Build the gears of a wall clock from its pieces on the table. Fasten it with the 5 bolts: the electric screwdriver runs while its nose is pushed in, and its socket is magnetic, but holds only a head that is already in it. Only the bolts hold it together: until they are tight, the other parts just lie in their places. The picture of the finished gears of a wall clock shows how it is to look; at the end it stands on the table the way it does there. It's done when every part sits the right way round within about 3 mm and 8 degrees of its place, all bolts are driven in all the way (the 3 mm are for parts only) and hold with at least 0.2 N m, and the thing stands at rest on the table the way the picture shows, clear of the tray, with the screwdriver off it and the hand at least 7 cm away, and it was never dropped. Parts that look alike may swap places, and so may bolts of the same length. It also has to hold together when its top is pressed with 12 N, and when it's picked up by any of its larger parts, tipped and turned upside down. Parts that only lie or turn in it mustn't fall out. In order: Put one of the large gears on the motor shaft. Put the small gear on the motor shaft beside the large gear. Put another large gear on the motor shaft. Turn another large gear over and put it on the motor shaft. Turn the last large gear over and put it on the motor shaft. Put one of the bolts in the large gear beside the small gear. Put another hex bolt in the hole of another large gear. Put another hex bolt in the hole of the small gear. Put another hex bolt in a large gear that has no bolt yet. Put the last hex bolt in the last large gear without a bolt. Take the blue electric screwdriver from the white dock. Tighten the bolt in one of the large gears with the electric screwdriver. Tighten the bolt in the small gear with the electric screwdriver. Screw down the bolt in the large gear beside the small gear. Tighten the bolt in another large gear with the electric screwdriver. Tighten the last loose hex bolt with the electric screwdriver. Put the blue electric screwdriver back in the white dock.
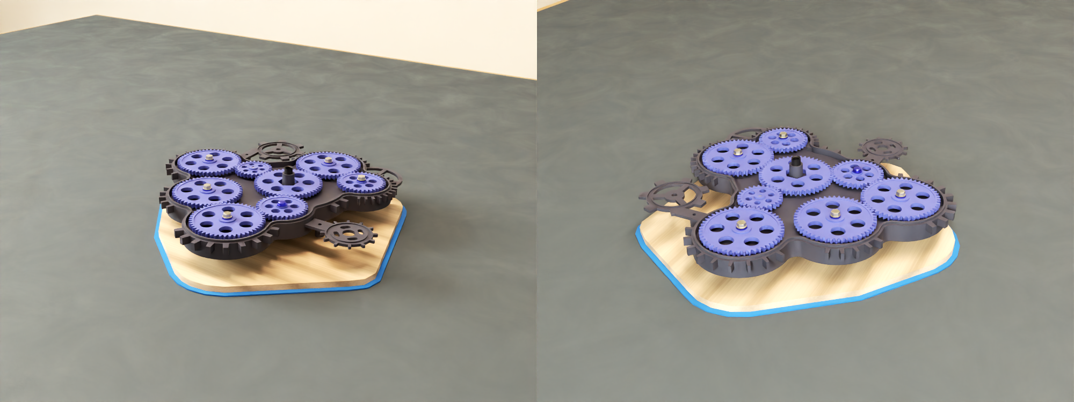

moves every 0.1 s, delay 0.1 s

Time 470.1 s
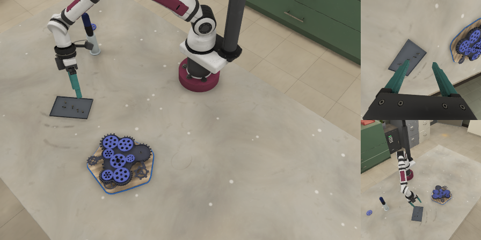C555 R407732441504595468546470417063

R463488542491530499504
R464487542491530500500
R466488543490530500500
R468488545489530500497
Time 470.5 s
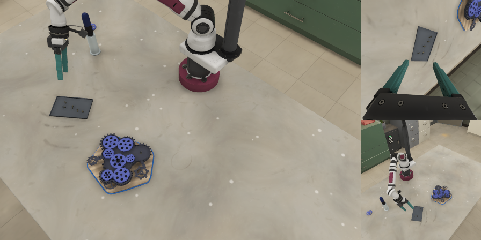C555 R390727460488589456502455411067

R469487547489531500500
R470488549488532500500
R471490551487532500500
R474492552486533500500
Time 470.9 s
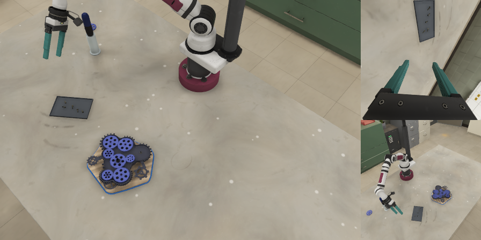C555 R378722480468581451465442426064

R478493553485534499500
R483495554483535498500
R487497556481535498500
R492501555479534498500
